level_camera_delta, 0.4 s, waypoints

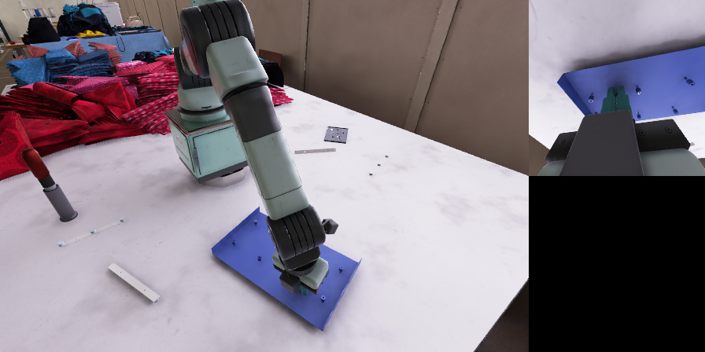R 69 520 322, 13 97 18, -79 -1 61, 6. Camera 553, -2 58 82, 100 3 0

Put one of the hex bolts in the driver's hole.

R500505500500500499497
